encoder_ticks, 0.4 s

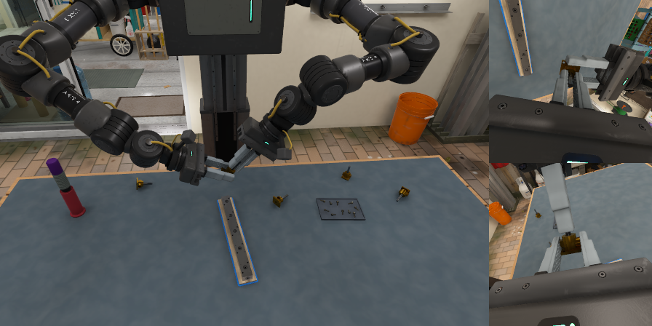R joints 73 34 -114 99 -1 15 -119, 479 -12 269, 0 91 -41, 100 0 0, 30. L joints 75 28 -90 105 -48 -3 -19, 479 8 293, 0 -63 -77, 0 -77 63, 10. Torso joints 901. Camera 1056 -33 777, -77 8 -64, 10 100 1
2881,2434,748,3179,2038,2219,692,30,2896,2365,1026,3246,1498,2009,1827,10,901

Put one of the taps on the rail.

2882,2434,747,3178,2037,2219,693,46,2896,2366,1026,3246,1499,2008,1826,0,901
